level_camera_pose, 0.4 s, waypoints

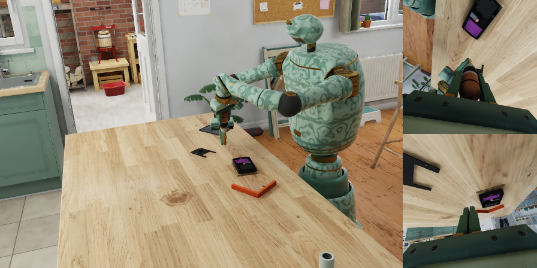R 62 723 1723, 3 69 -72, 100 0 4, 2. L 64 583 1644, -1 91 42, -84 22 -49, 34. Base. Camera 1566, -2 37 93, 100 6 0
R516681681503569428600500504002 L516646661499591542416522451034 B500500500

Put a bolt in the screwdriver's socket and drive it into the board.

R516680680503568427600500505000 L516647662498591541415521451000
